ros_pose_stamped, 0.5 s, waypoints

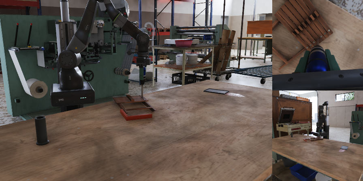R 268 404 152, -1 -1 -100, -81 59 0, 36. Base. Camera 1676 -72 420, -93 29 -23, 30 95 -1
pose: {position: {x: 0.2682, y: 0.4041, z: 0.1521}, orientation: {x: 0.455, y: -0.890, z: 0.005, w: 0.006}}
gripper: {position: 0.0357}
base: {forward: 0.0000, left: 0.0000, turn_left: 0.000}

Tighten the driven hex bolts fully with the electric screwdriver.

pose: {position: {x: 0.2664, y: 0.4033, z: 0.1467}, orientation: {x: 0.454, y: -0.891, z: 0.002, w: 0.003}}
gripper: {position: 0.0261}
base: {forward: 0.0000, left: 0.0001, turn_left: 0.000}
